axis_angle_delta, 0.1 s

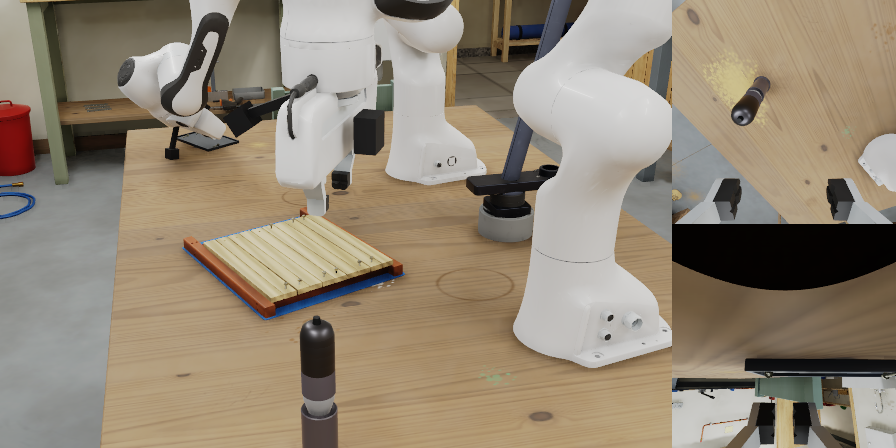R 506 -648 38, -62 -41 -67, 56 -83 0, 12. L 438 542 330, 0 0 -100, -50 -86 0, 60. Camera 587 1299 625, -18 -90 -40, -98 21 -2

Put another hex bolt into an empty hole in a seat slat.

right position: 0.0 0.0 0.7; rotation: 0.19 0.69 -0.69 0.1
left position: 0.0 0.0 0.0
